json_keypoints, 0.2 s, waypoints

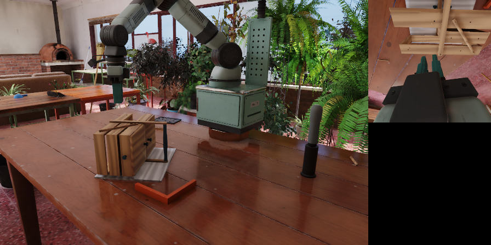R 509 -149 990, 0 -2 -100, 68 74 -2, 15. Camera 1039 683 1165, -70 -66 -27, -68 73 -1
{"arm": {"points": [509.5, -147.1, 1109.9, 497.0, -162.2, 990.1, 521.1, -136.1, 989.6]}}

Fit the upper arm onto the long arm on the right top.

{"arm": {"points": [492.1, -173.9, 1101.9, 477.3, -186.7, 982.2, 505.3, -164.9, 981.6]}}
